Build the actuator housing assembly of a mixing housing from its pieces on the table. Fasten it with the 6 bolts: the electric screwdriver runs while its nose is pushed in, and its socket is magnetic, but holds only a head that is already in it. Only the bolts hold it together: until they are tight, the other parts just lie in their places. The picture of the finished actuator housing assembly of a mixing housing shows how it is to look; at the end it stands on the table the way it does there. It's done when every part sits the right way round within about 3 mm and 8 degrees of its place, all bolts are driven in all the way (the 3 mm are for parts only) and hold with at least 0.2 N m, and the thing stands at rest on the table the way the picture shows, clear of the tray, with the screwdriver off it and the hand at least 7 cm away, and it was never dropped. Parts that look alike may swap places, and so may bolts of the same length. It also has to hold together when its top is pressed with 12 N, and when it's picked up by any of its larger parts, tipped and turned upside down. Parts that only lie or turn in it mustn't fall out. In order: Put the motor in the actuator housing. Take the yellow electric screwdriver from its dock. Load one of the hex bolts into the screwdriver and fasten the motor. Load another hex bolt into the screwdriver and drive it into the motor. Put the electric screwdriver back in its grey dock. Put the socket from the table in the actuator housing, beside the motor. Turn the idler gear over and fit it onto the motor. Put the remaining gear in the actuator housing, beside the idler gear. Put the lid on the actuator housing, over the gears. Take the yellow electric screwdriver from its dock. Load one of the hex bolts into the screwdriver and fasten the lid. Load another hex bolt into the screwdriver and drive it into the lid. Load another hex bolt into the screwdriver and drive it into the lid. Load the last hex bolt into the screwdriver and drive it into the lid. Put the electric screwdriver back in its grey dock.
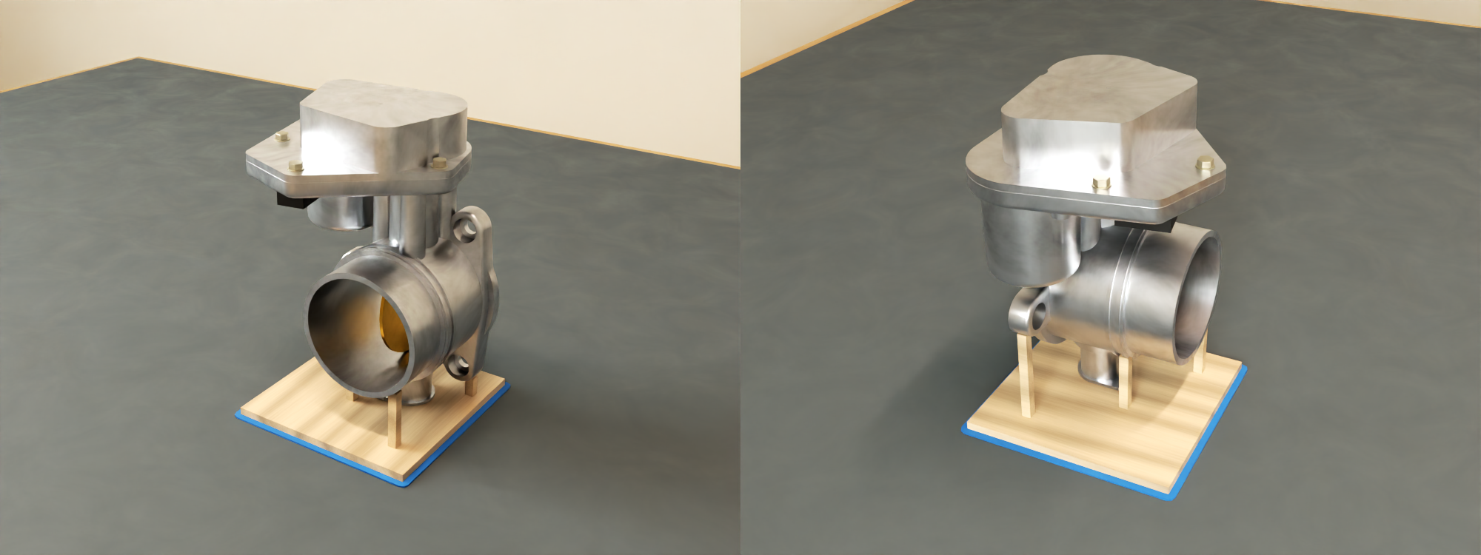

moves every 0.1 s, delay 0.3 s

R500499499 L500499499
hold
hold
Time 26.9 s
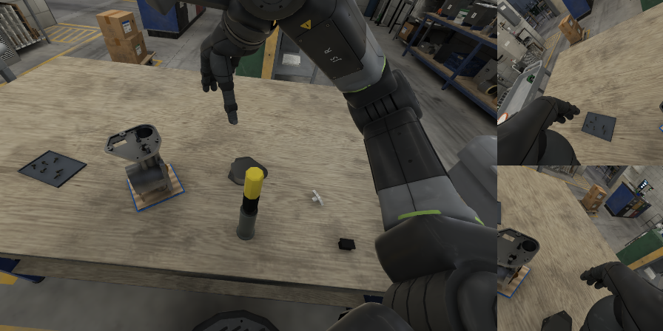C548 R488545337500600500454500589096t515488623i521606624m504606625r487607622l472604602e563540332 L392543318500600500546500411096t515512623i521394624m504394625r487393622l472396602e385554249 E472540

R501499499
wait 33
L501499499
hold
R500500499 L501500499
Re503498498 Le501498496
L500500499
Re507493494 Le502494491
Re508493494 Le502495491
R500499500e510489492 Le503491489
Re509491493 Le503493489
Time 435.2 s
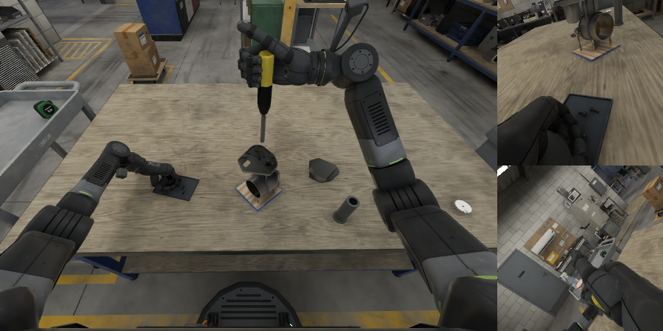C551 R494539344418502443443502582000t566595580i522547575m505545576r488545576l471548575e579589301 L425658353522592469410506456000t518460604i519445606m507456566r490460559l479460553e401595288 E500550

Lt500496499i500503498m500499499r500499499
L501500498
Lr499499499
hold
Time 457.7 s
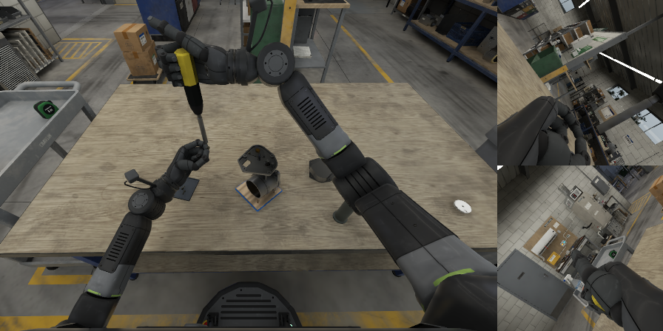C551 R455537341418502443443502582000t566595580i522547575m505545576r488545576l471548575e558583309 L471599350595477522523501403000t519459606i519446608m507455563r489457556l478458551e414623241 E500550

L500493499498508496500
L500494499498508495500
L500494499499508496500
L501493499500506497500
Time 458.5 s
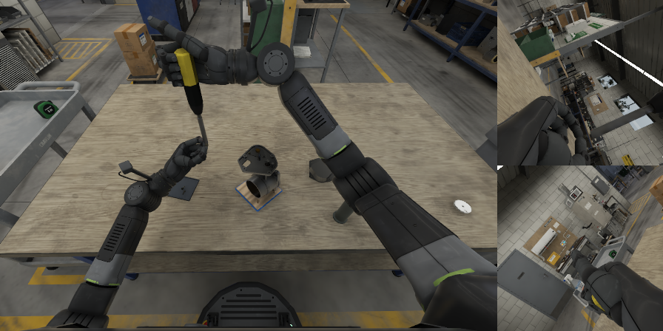C551 R455537341418502443443502582000t566595580i522547575m505545576r488545576l471548575e558583309 L470595350595469508507497400000t519459606i519446608m507455563r489457556l478458551e413622246 E500550

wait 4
L501497499
L501496499
L501496498
hold
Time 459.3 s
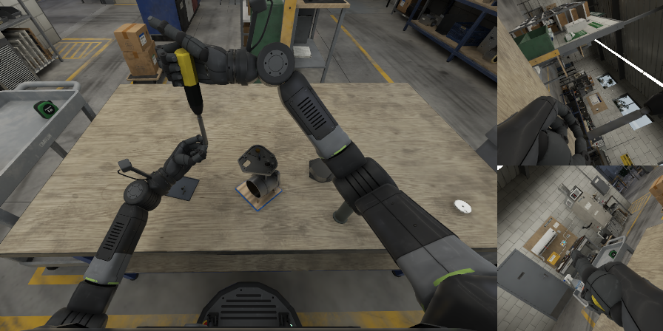C551 R455537341418502443443502582000t566595580i522547575m505545576r488545576l471548575e558583309 L471594350595469508507497400000t519459606i519446608m507455563r489457556l478458551e413622246 E500550

hold
L501498499
hold
hold
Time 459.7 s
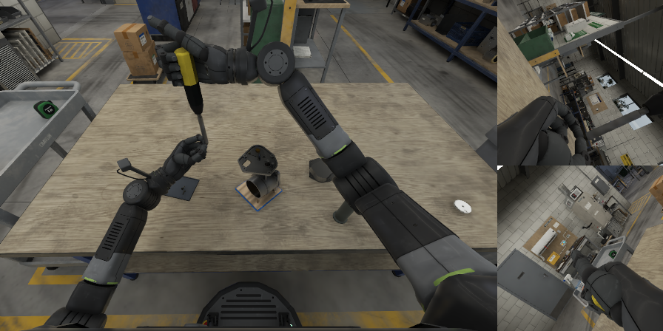C551 R455537341418503443443502582000t566595580i522547575m505545576r488545576l471548575e559583309 L470593350595469508507497400000t519459606i519446608m507455563r489457556l478458551e412622246 E500550

hold
hold
L501499499
L501500499
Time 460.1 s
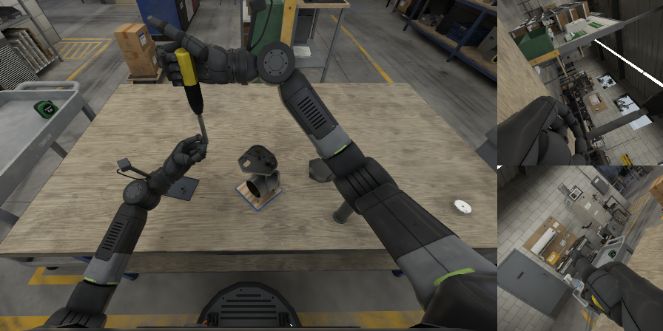C551 R455537341418503443443502582000t566595580i522547575m505545575r488545575l471548575e559583309 L470593350595469508507497400000t519459606i519446608m507455563r489457556l478458551e412622246 E500550

hold
hold
hold
hold
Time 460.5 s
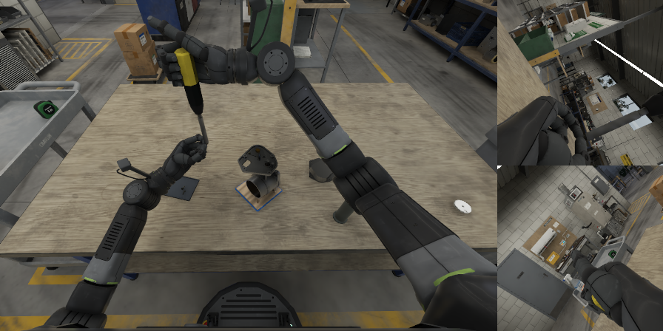C551 R455537341418503443443502582000t566595580i522547575m505545575r488545576l471548575e559583309 L470594350595469508507497400000t519459606i519446608m507455563r489457556l478458551e412622246 E500550

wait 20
Lt500494496
hold
Lt500495497
Lt501498498i500502499
